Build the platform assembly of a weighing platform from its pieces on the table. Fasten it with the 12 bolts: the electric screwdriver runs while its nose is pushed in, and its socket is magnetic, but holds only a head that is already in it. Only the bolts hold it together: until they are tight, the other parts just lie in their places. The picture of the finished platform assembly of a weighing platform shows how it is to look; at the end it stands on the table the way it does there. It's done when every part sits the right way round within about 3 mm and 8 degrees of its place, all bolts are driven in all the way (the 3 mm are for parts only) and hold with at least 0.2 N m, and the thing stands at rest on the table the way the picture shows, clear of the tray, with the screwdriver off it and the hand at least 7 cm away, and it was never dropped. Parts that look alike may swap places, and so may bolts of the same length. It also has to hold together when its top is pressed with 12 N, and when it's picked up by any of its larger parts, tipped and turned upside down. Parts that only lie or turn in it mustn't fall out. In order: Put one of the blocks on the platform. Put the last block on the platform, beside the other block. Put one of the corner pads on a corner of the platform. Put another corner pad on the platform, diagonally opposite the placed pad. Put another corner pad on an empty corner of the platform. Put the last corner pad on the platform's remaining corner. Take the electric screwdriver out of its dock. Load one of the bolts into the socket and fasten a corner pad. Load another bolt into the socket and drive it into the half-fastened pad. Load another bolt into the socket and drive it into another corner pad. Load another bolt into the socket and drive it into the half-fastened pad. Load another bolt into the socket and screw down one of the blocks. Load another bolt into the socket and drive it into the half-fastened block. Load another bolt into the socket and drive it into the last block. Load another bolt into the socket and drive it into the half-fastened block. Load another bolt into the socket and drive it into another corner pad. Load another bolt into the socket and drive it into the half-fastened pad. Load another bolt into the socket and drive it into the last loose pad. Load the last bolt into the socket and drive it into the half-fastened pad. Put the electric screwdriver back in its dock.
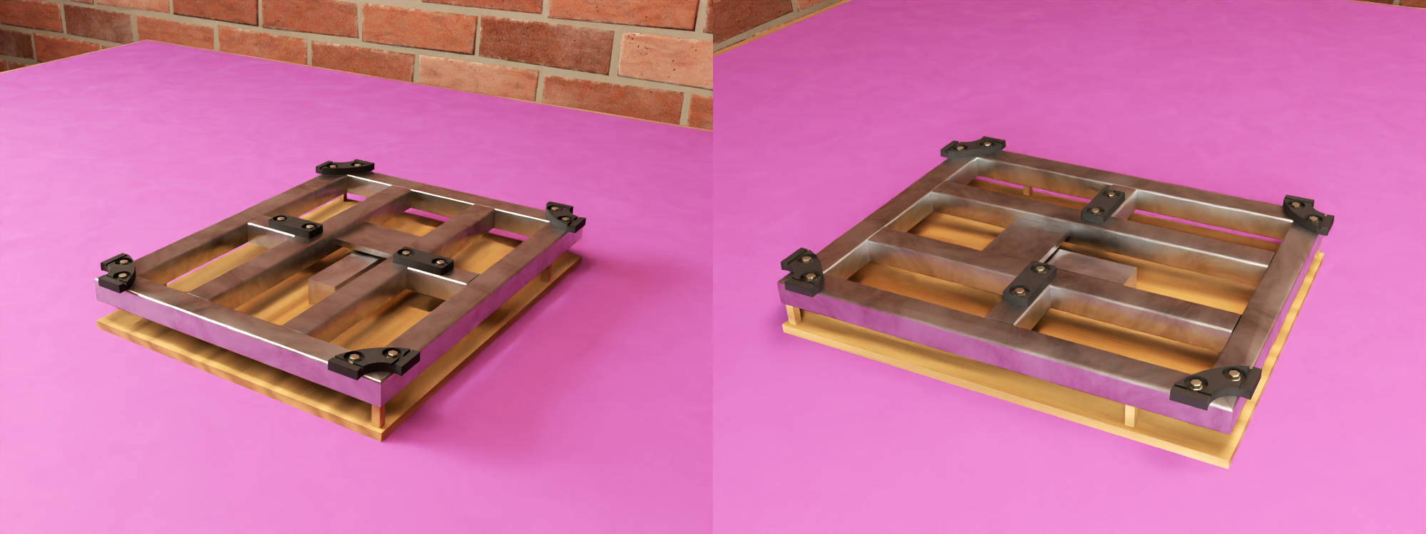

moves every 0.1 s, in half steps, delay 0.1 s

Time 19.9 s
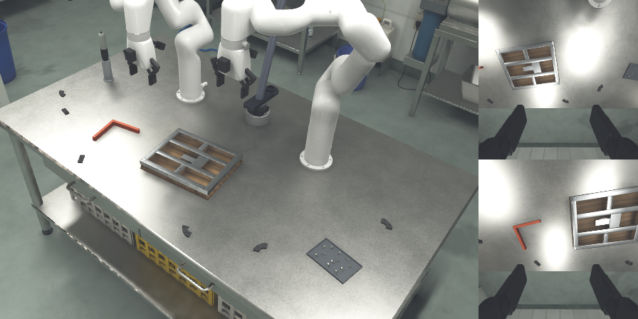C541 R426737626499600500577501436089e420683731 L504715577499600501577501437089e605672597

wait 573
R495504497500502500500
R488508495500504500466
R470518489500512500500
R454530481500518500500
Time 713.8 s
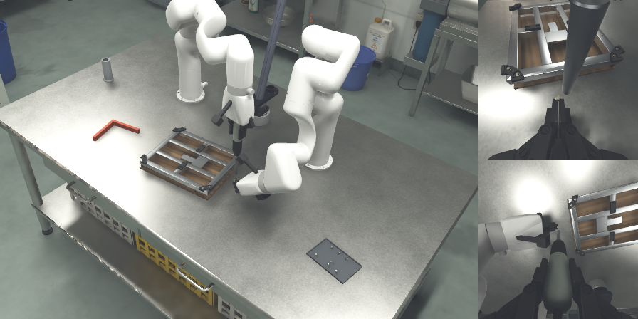C541 R508745562501600500429501570031e471690662 L511799558443562554569501572002e570675583

hold
hold
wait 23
R499500498500492500500
R499502496500480500500
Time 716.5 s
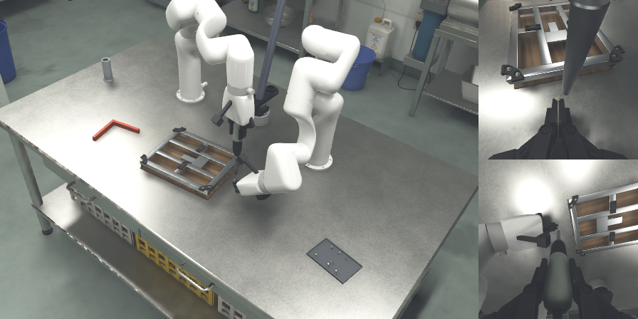C541 R508746562501600500429501570031e471689662 L511799558443562554569500572002e570675583

R497508495500460500500
R494512491499438498500
R492514492499432498500
R494512493500436500500
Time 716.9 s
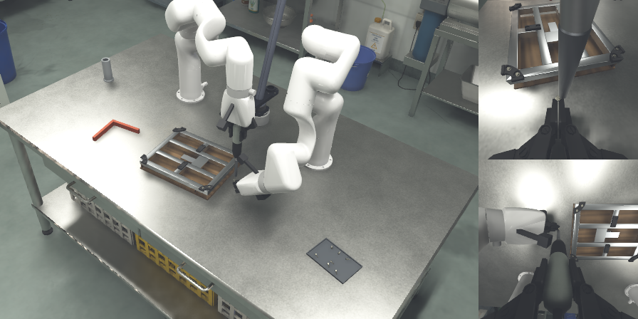C541 R508747561501600500411501546031e470690661 L511799558443562554569500572002e570675583

R501508498500448500500
R502508499500466500500
R498504499500482500500
R500502500500490500500
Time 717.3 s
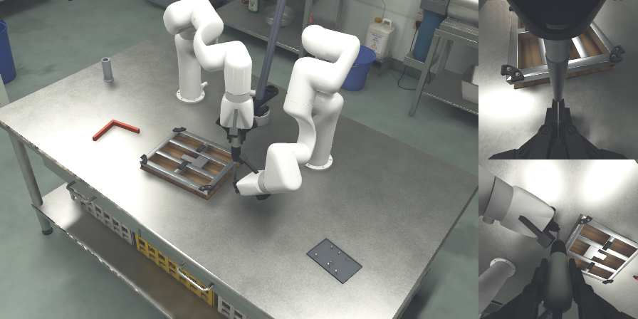C541 R507750560501600501400501509031e469691659 L511799558443562554569500572002e570675583

R500502500500514500500 L500498500
R502502499500542500500
R502500501500556500500
R501500504498558501500
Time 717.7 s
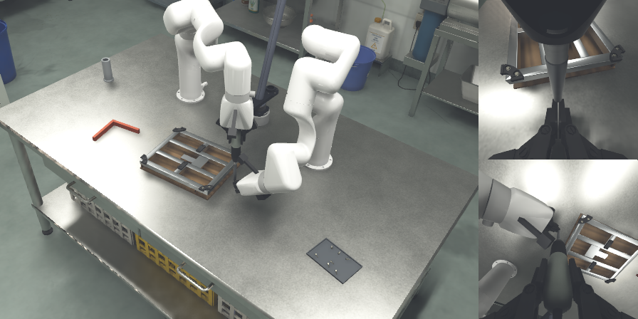C541 R507750560502600501402501520031e469691659 L511799558443563554569500572002e570675583

R499500502500560500500
R496502501500560500500
R496502499500558500500
R498502499501560502500
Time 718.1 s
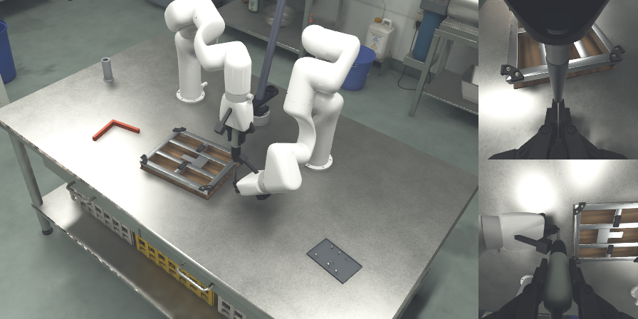C541 R507750560502600499421502561031e470690661 L511799558443563554569500572002e570675583

R499504498501560502500
R502502501500558500500
R501502502500558500500
R502502499500560500500
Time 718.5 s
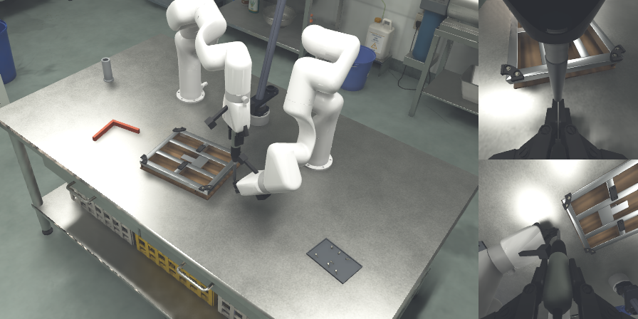C541 R507750561501600499455501589031e471690661 L511799558444563554569500572001e570675583

R502502499500560500500
R502502499498558501500
R500502500498558501500
R500502500500558500500
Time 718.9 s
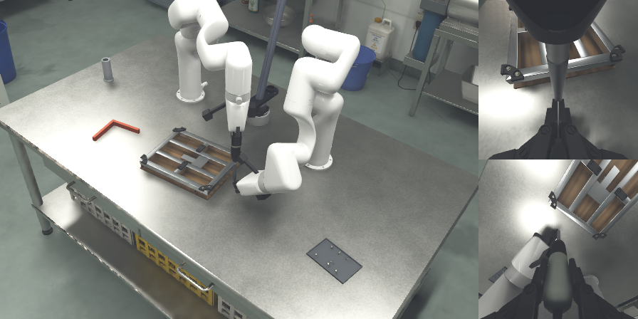C541 R507750561500600499500501600031e473690662 L511799558443563554569501572002e570675583

R498502499500560500500
R500502500500556500500
R502502499498536501500
R500502500500506500500
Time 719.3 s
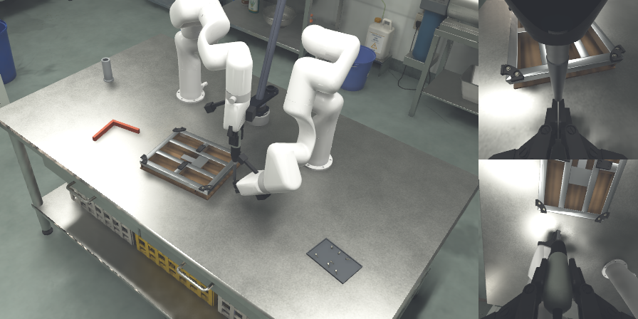C541 R507750561499600499543501590031e474690662 L511799558444563554569500572002e570675583

R500504500500492500500
hold
R500502500500486500500
R500502500500472500500
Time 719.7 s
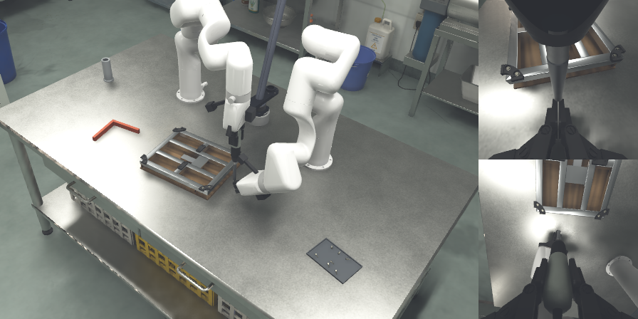C541 R507751561499600499544501590031e475690662 L511799558444563554569500572001e570675583

R500502500500462500500
R499502498500458500500
R499502498499458498500
R500502500499456498500
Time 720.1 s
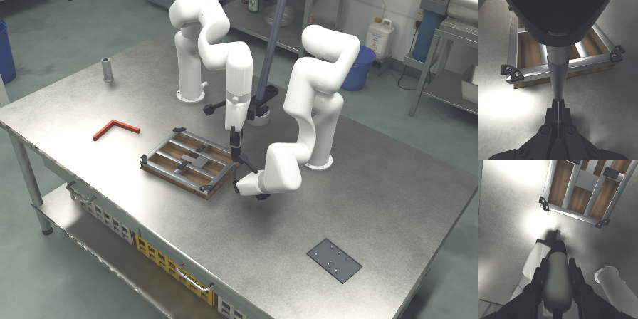C541 R507751561499600499521501598031e474690662 L511799558444563554569500572002e570675583

R500502500498456501500
R502502499498458501500
R499502498499476498500
R498502499499500498500
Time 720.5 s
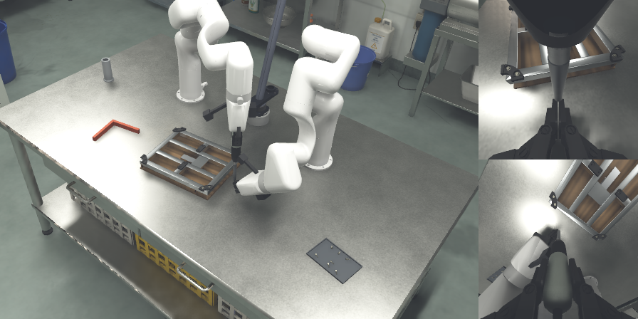C541 R507751561500600499489501599031e473690662 L511799558444563554569500572002e570675583

R500502500500508500500
hold
hold
hold
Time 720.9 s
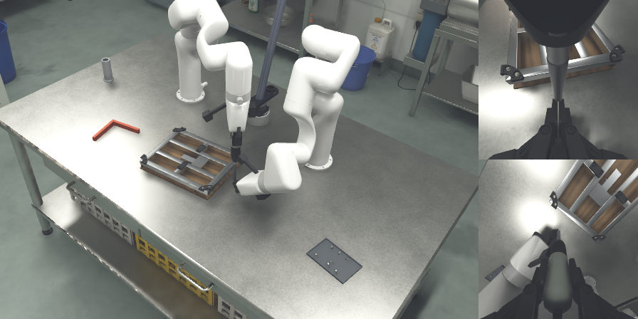C541 R507751561500600499490501599031e473690661 L511799558444563554569500572002e570675583

hold
R500502500500498500500
R502500499500482500500
R502498499500462500500
R502498499499452498500
R501498502499450498500
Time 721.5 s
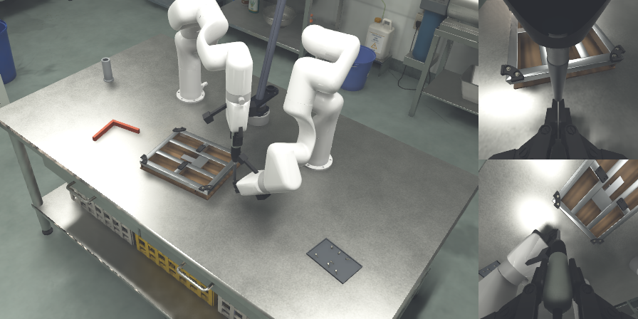C541 R507751561500600499476501597031e473691661 L511799558444563554569500572002e570675583

R501496502499450498500
R498496501499450498500
R498498499502450499500
R499496498502450499500
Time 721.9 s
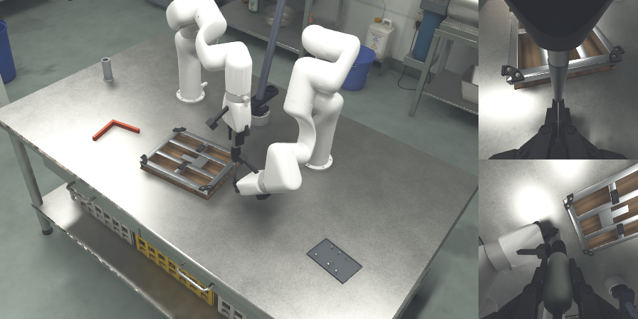C541 R507751561501600499441502581031e471690661 L511798558443562554569501572001e570675583

R499498498500450500500
R502496499500450500500
R500498500500450500500
R498498501500450500500
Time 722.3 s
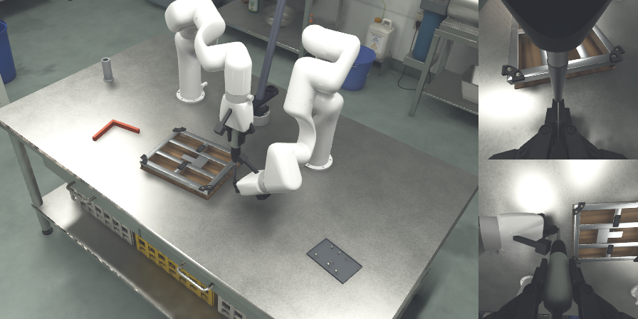C541 R507751560501600500415501553031e470691660 L511798558443562554569501572001e570675583

R498498501500450500500
R500498500500452500500
hold
R500500500500500500500
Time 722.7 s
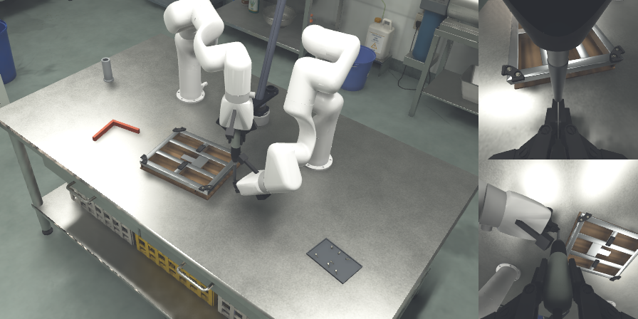C541 R507751560501600500402501517031e469691660 L511798558443562554569501572001e570675583

R500500500500508500500
hold
R500500500498514501500
R500500500498530501500
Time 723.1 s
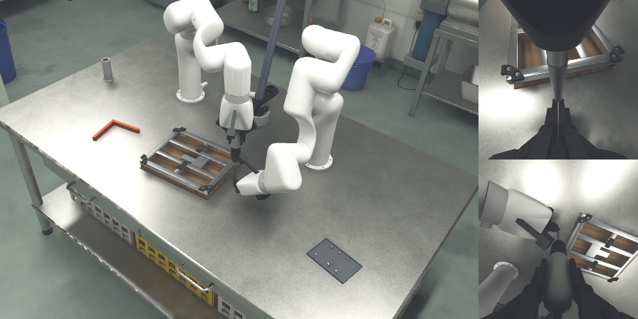C541 R507751560502600501402501518031e469691660 L511799558443562554569500572001e570675583

R500500500500538500500
R500500500500540500500
R500498500500542500500
R500498500498542501500
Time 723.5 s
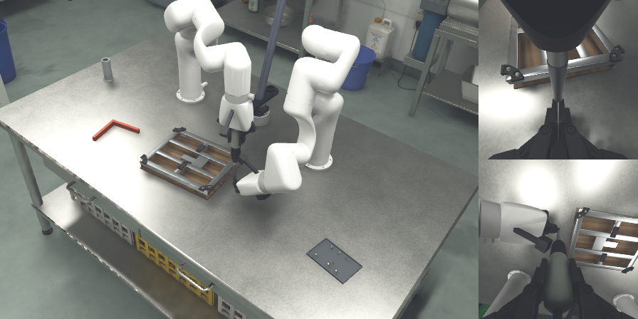C541 R507751560502600500410501543031e469691660 L511799558443562554569500572002e570675583

R500498500499540502500
R500498500501540502500
R498500501500522500500
R498500501500498500500
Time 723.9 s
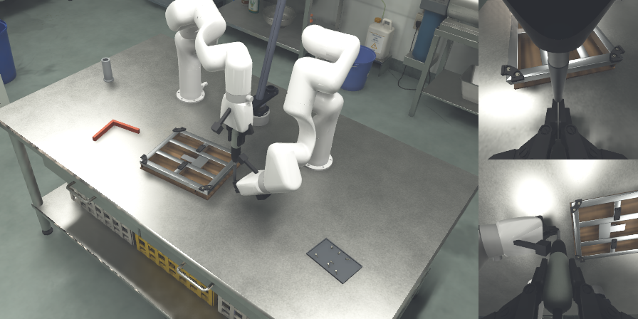C541 R507751561501600499428501569031e471690661 L511799558443562554569501572002e570675583

R500500500500490500500
hold
hold
hold
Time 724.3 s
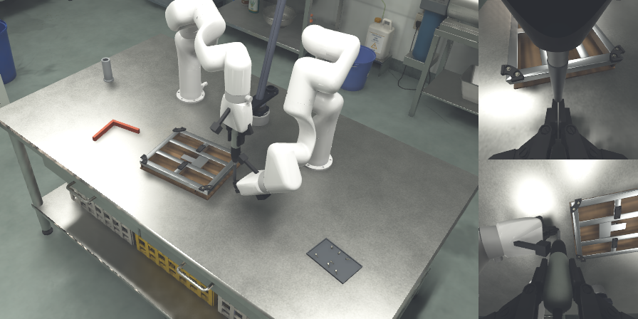C541 R507751561502600499426502567031e470690661 L511799558443562554569500572002e570675583

hold
hold
L500500500500500500514
L500500500500500500508
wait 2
L501500498
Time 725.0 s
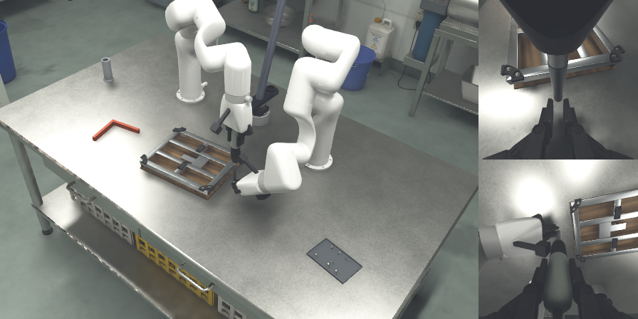C541 R507751561501600500426501567031e470690661 L511799558443563554569500572014e570675583

R502492499 L508498492
R502486499 L516496483
R502476499 L530492472
R500472500 L540490463
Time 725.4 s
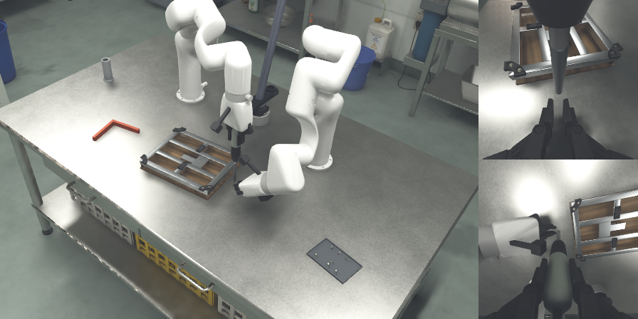C541 R507750560501600499426502567031e470690661 L514798556443563554569501572014e571675583

R500476500 L537492466
R500484500 L522496480
L511500493
hold
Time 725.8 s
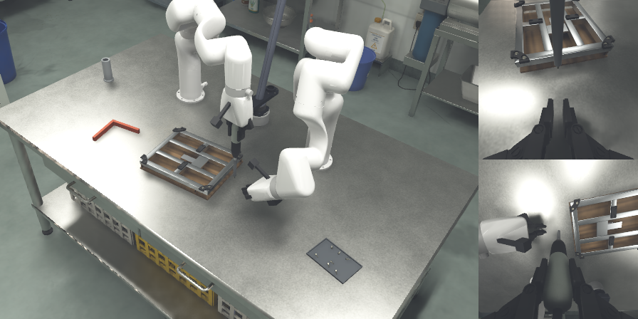C541 R507745560501600499426501567031e471691661 L520797550443563554569501572014e572675581

R500498500 L500500500
hold
hold
hold
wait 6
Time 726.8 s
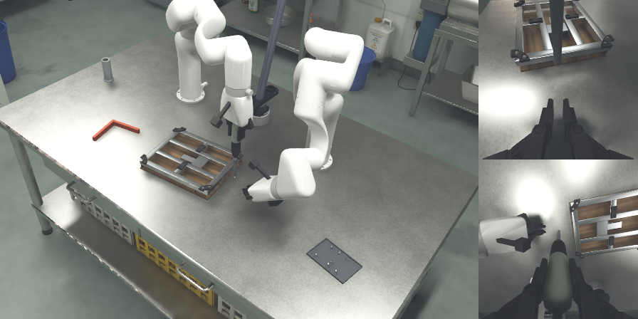C541 R507745560501600499426501567031e471691660 L520797550443563554569500572014e572675581

hold
hold
hold
hold
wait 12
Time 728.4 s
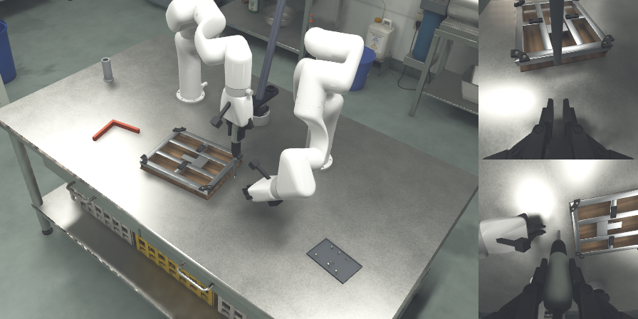C541 R507745560501600499426501567031e471691660 L520797550443563554569500572014e572675581

hold
hold
hold
hold
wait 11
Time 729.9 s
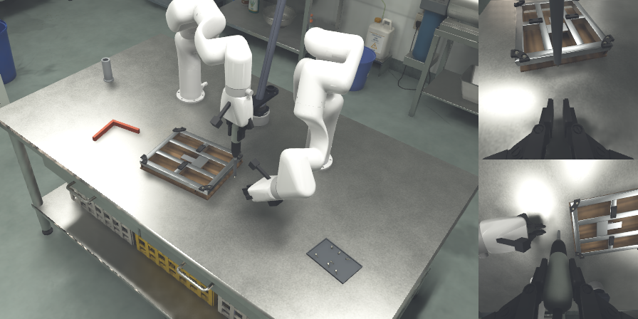C541 R507745560501600499426501567031e471691660 L520797550443563554569500572014e572675581

hold
hold
hold
hold
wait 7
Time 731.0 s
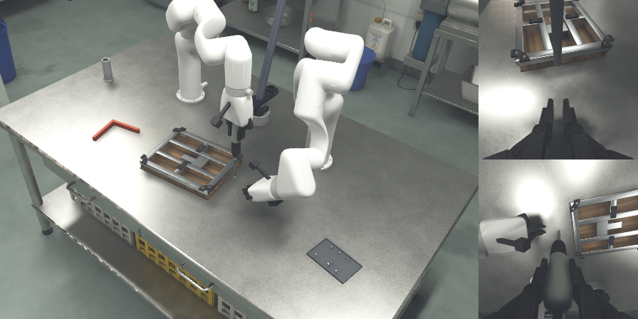C541 R507745560501600499426501567031e471691660 L520797550443563554569500572014e572675581

hold
hold
hold
hold
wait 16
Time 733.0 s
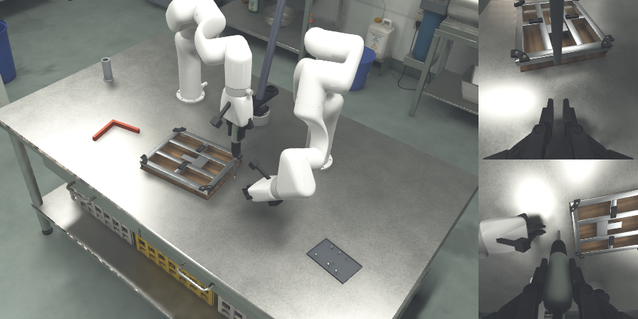C541 R507745560501600499426501567031e471691660 L520797550443563554569500572014e572675581

hold
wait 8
L500500500500500500495
R495496503500502500500 L505498495499500498500
R486494508500506500500 L512496489497500497500
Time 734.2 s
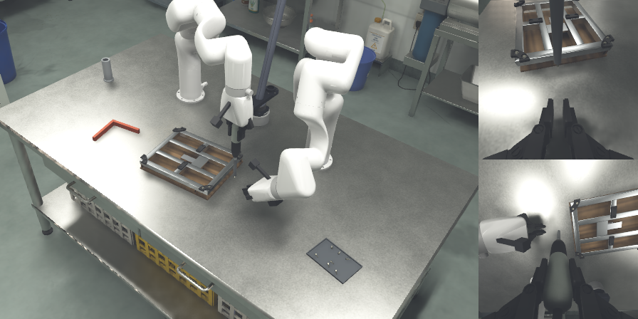C541 R507745561501600499426501567031e471691660 L520797550444563554569500572014e572675581

R465492517500516500500 L527492470492500492505
R446490531500524500500 L546490453486500485500
R434488540500530500500 L560486437480498480500
R429488545500534500500 L571486430479500476500
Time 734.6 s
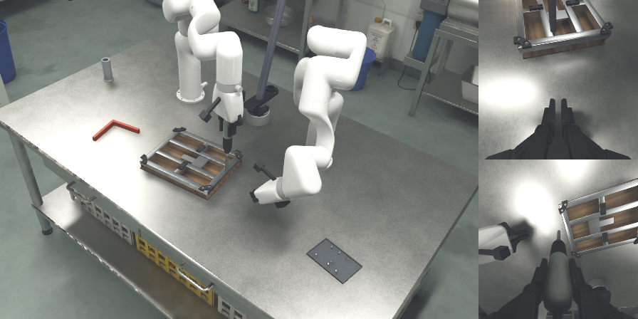C541 R498744566501600499436501577031e468685666 L528795542449571548569500572008e574674583

R427494546500534500500 L572486427479500476500
R423502545500534500500 L572486426477500475500
R423508545500534500500 L572492426477500475500
R425512546502534499500 L570498428477500475500
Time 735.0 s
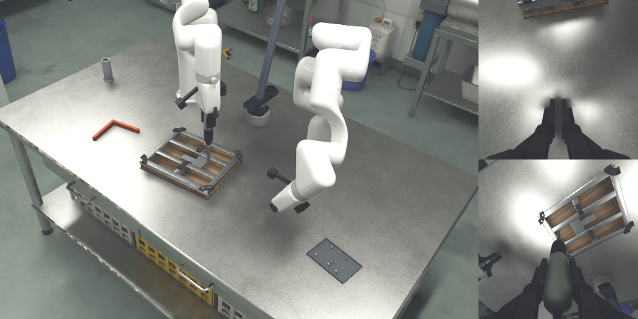C541 R482744575501600498458502591031e463677679 L543792526462586535569500573008e578673586

R427516546502534501500 L574500427477498475500
R433516542501530502500 L572500427477498475500
R451514533500522500500 L573504425477500475500
R470508518500514500500 L572506427477500477500
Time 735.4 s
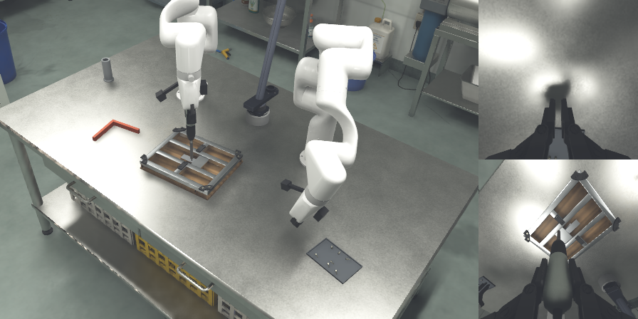C541 R467748585500600499480501598031e460672690 L560792510479596520568500574008e579673585

R488502509500506500500 L572510427477500475500e484508479
R497498503500502500500 L573514425477498475500
L568518429477500475500
L574520429475498476500
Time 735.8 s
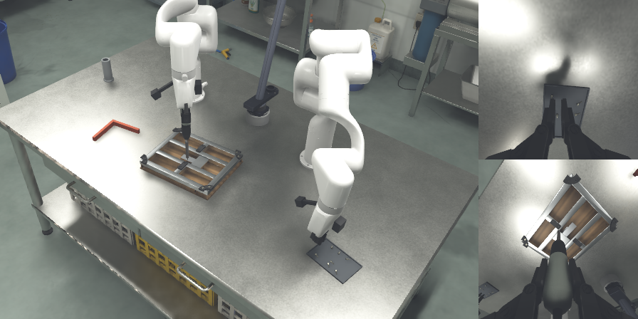C541 R465748587501600498485502599031e459672693 L575794494496600504568500574008e577675580

L567518433478500479500
L562518438480500480500
L544514455486500485500
L524510475491500490500
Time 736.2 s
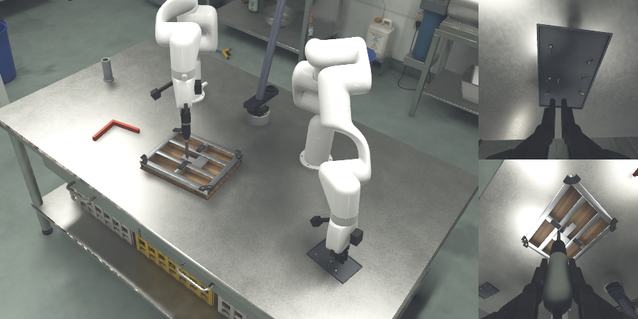C541 R465748587501600498485502599031e459672693 L590798480511599489567501574008e573679573

L512504489
L503502497498500499500
hold
hold
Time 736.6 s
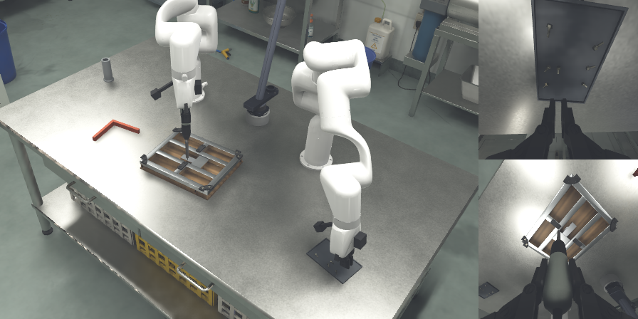C541 R465748587501600498485502599031e459672693 L592798478514598486567501574008e572680571

hold
hold
hold
hold
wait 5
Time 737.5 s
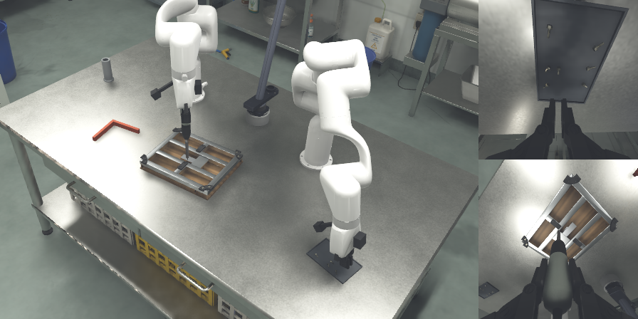C541 R465748587501600498485502599031e459672693 L592799478514598486567501574008e572680571

hold
hold
hold
hold
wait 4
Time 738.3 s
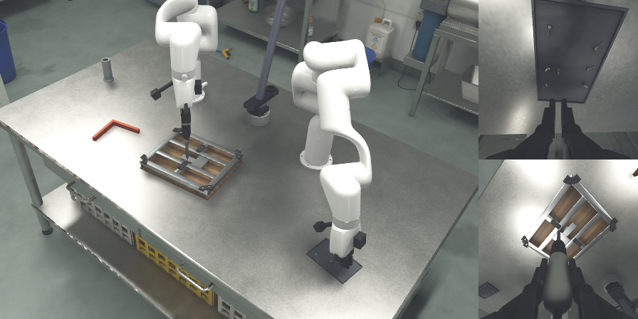C541 R465748587501600498485502599031e459672693 L592799478514598486567501574008e572680571

hold
hold
hold
hold
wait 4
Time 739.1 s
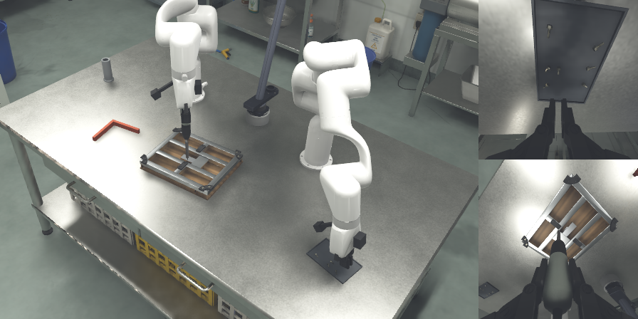C541 R465748587501600498485502599031e459672693 L592799478514598486567501574008e572680571

hold
hold
hold
hold
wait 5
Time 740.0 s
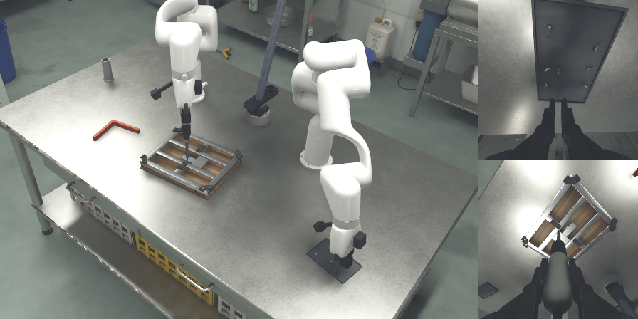C541 R465748587501600498485502599031e459672693 L592799478514598486567501574008e572680571

hold
hold
hold
hold
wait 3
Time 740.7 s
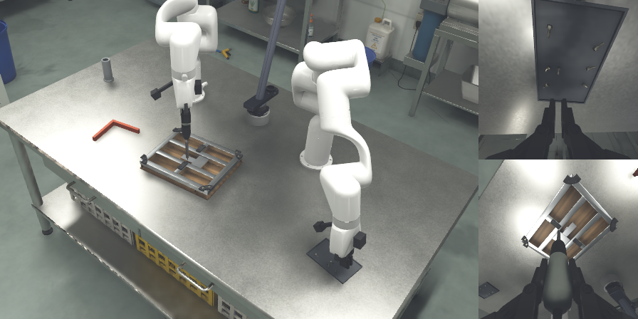C541 R465748587501600498485502599031e459672693 L592799478514598486567501574008e572680571

hold
hold
hold
hold
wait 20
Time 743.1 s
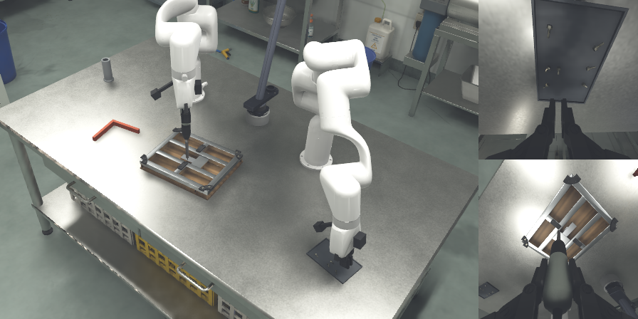C541 R465748587501600498485502599031e459672693 L592799478514598486567501574008e572680571

hold
hold
hold
hold
hold
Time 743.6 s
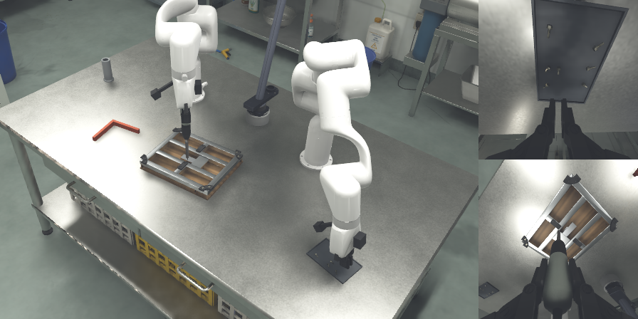C541 R465748587501600498485502599031e459672693 L592799478514598486567501574008e572680571

hold
hold
hold
hold
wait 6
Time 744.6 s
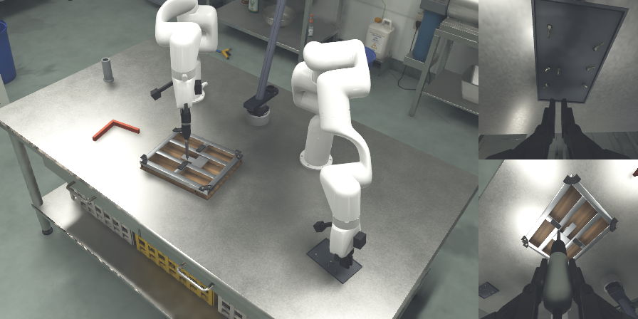C541 R465748587501600498485502599031e459672693 L592799478514598486567501574008e572680571

hold
hold
hold
hold
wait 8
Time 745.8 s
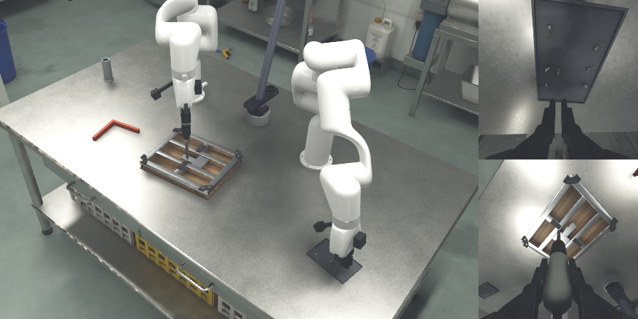C541 R465748587501600498485502599031e459672693 L592799478514598486567501574008e572680571

R496502499 L497502503500498500500
R491508498 L492506508500494500500
R487512497 L484512519500488500500
R489512497 L480518526500482500500
